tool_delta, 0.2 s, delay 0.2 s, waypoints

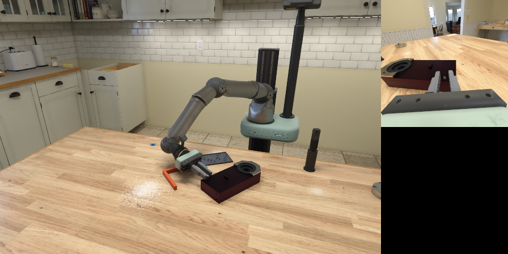R 54 548 837, 69 25 -68, -70 -1 -72, 20. Base. Camera 608, -1 38 92, 100 2 0

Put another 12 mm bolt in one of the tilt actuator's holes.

R501500500500500500492 B500500500
